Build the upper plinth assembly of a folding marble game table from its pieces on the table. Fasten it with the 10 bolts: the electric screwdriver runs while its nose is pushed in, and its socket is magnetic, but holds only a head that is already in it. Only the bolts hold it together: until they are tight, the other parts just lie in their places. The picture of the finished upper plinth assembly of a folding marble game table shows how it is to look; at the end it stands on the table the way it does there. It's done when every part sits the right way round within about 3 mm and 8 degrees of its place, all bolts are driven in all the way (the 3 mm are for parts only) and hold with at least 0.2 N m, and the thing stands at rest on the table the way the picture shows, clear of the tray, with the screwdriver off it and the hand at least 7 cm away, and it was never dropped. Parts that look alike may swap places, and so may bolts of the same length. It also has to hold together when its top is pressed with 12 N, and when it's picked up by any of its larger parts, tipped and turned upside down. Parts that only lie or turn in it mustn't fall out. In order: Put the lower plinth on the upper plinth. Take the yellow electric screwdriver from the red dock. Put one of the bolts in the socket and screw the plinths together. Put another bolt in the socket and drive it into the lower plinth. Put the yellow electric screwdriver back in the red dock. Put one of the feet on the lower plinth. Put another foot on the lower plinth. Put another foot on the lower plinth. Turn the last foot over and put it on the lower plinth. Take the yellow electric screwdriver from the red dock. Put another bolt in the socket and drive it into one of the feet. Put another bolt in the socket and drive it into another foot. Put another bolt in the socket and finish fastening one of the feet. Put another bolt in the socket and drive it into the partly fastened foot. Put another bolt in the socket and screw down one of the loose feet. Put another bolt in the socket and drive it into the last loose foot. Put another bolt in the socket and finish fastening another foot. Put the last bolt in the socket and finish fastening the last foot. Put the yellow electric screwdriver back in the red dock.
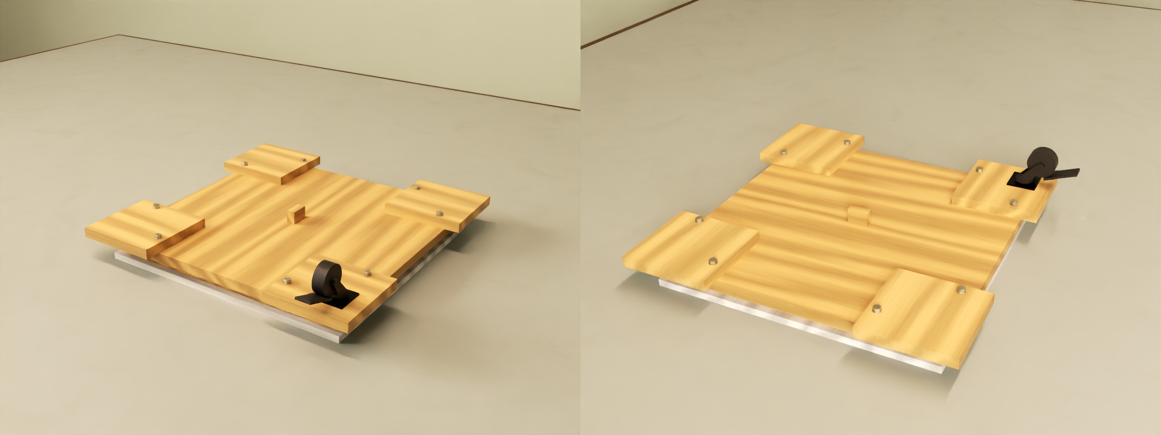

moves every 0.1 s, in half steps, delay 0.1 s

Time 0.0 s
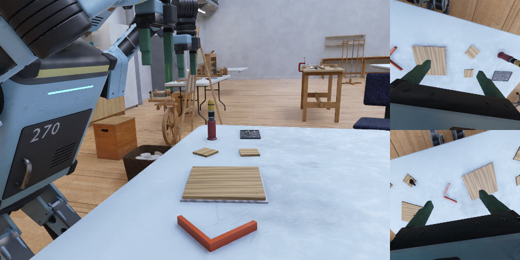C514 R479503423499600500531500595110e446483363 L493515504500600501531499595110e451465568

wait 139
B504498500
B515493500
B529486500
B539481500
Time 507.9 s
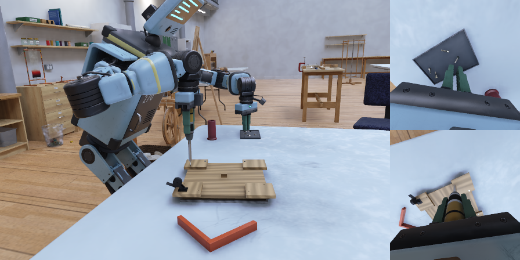C514 R492558478498600501531500595030e428522441 L559588594500600500423500436009e537533668

R500502500
R500502500
hold
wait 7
Re506526503
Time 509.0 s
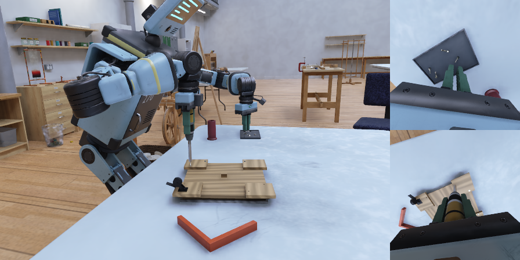C514 R492558478498600501531500595030e428522441 L558588594500600500423500436009e537533668

Le502494500
hold
hold
hold
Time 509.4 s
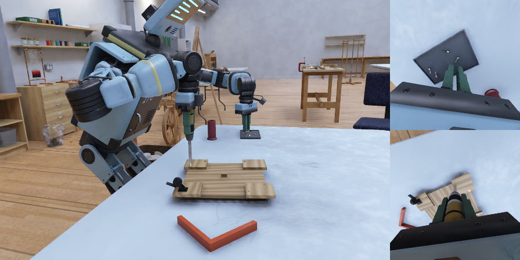C514 R493559478498600501531500595030e429525442 L559588594501600500423501436009e537533668

R498500500
R498504502
R500508502
R500508500
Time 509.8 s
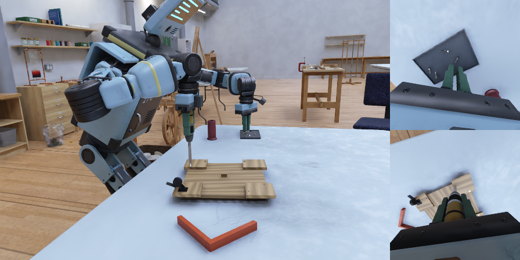C514 R492560478498600501531500595030e428525442 L559588594500600500423500436009e537533668

R500506500
R500506500
R498508500
R496510499
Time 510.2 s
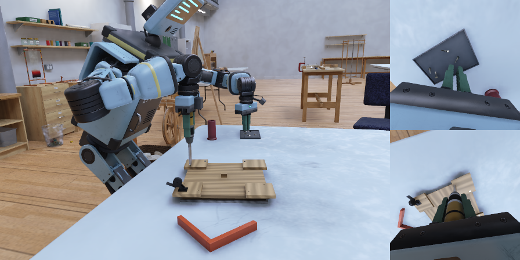C514 R492561478498600501531500595030e428525442 L558588594500600500423500436009e537533668

R496506499
R498506498
hold
R500508500
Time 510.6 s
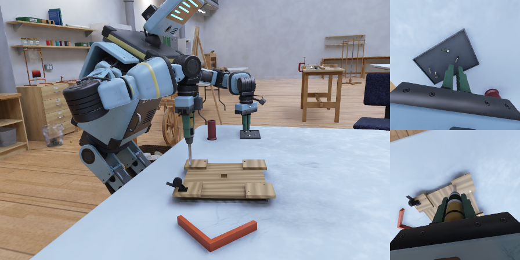C514 R492561477499600501531499595030e427525441 L558588594500600500423500436009e537533668

hold
R502506500
R500508502
R499508504
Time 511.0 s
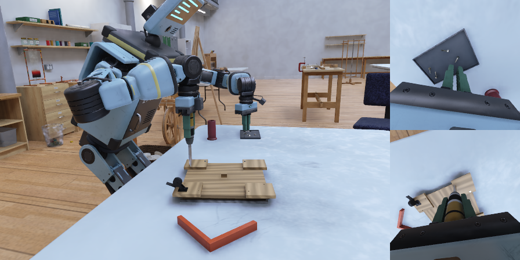C514 R493561477498600501531500595030e428525442 L558588594500600500423500436009e537533668

hold
R497506504
hold
R496508501
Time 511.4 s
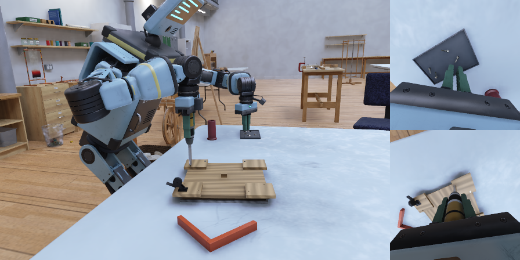C514 R492561478499600500531501595030e428525442 L559588594500600500423500436009e537533668

hold
R496506499
R498508500
hold
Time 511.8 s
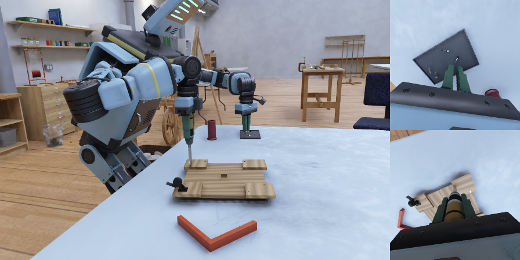C514 R492562478499600500531500595030e427525441 L559588594500600500423500436009e537533668

R500508500
hold
hold
hold
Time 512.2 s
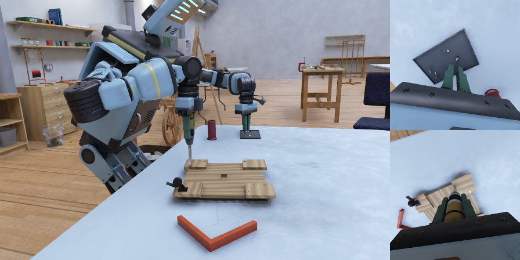C514 R492562478499600501531500595030e427525442 L558588594500600500423500436009e537533668

hold
hold
hold
Re509548509
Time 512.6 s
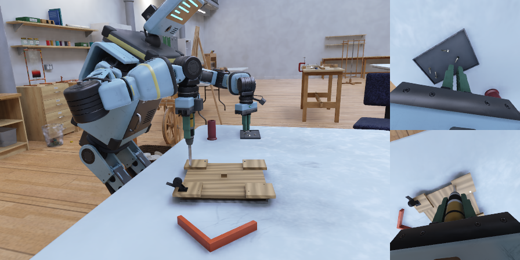C514 R492562478498600501531500595030e427525442 L558588594500600500423500436009e537533668

R498508502
hold
hold
hold
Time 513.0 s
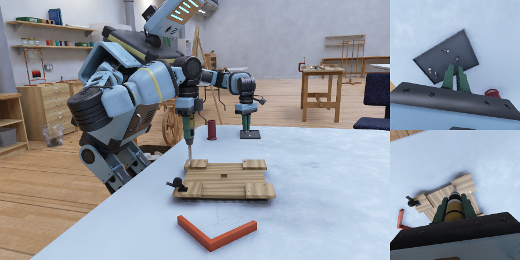C514 R492562478499600500531500595030e428531443 L559588594500600500423500436009e537533668

hold
hold
hold
R498508500
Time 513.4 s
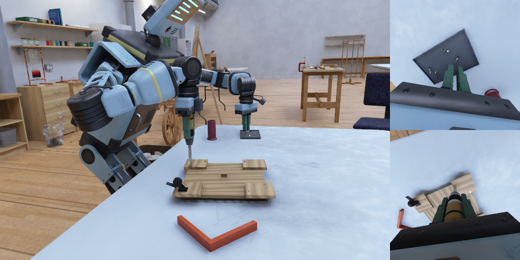C514 R492562478499600500531500595030e428531443 L559588594500600500423500436009e537533668

hold
hold
R500508502
hold
